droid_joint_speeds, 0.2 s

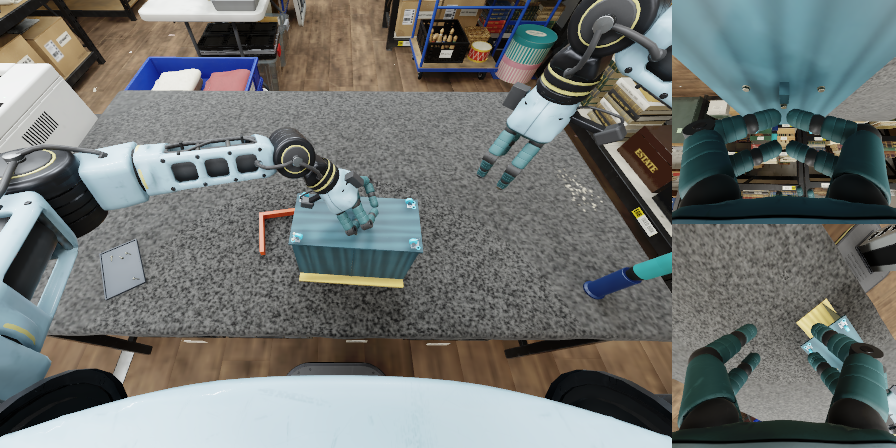R joints 90 64 -75 107 -86 103 89, 453 -290 1100, 1 0 -100, -70 71 -1, 56, tips 18 -36 131, 19 36 131, -19 36 131, -19 -36 131. L joints 78 29 -94 98 -80 44 56, 437 -75 970, -4 -67 -74, 100 -7 0, 4, tips 19 10 109, 19 -10 109, -19 -10 109, -19 10 109. Torso joints 754. Base. Head 0 58. Camera 123 -1 1440, 53 0 -85, 0 -100 0

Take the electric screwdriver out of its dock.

[0.00, 0.00, 0.00, 0.00, 0.00, 0.00, 0.00, 0.50, 0.000, 0.000, 0.000, 0.000, 0.000, 0.000, 0.000, 0.000, 0.000, 0.000, 0.000, 0.000, 0.17, 0.02, 0.04, 0.08, 0.03, 0.17, 0.15, 0.97, 0.000, 0.005, 0.001, 0.000, 0.000, 0.000, 0.000, 0.000, 0.000, 0.000, 0.000, 0.000, 0.000, 0.000, 0.000, 0.00, 0.00, 0.00]
